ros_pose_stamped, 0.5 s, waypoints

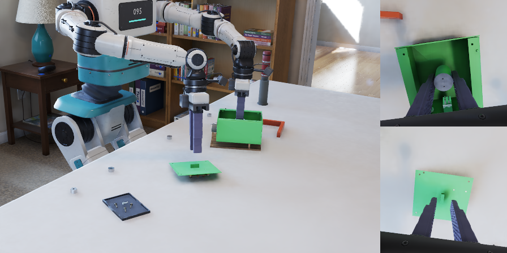R 576 -290 76, 11 -12 -99, 68 -71 17, 30. L 581 0 67, 0 0 -100, 41 -91 0, 36. Camera 1226 -1449 615, -47 81 -34, 86 51 3
right_pose: {position: {x: 0.5761, y: -0.2898, z: 0.0764}, orientation: {x: 0.925, y: 0.370, z: 0.031, w: 0.078}}
right_gripper: {position: 0.0296}
left_pose: {position: {x: 0.5808, y: 0.0003, z: 0.0672}, orientation: {x: 0.977, y: 0.212, z: -0.002, w: 0.002}}
left_gripper: {position: 0.0355}

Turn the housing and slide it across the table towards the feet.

left_pose: {position: {x: 0.5669, y: 0.0017, z: 0.0778}, orientation: {x: 0.957, y: 0.289, z: -0.002, w: 0.002}}
left_gripper: {position: 0.0000}
